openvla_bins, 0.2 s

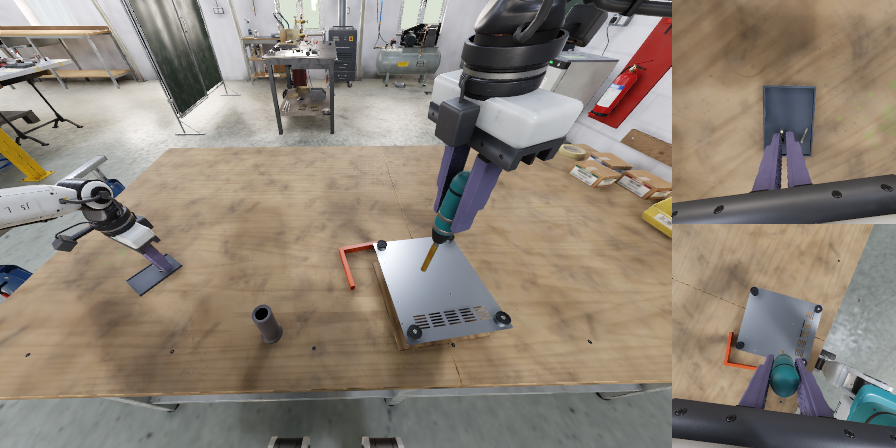R 169 -16 326, 13 67 73, 26 69 -68, 33. L -486 116 631, 2 67 74, -91 -29 29, 8. Base. Head 0 45. Camera 544, 0 -71 -71

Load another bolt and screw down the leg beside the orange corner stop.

128 128 128 128 128 128 1 128 128 128 128 128 128 0 128 128 128 128 128
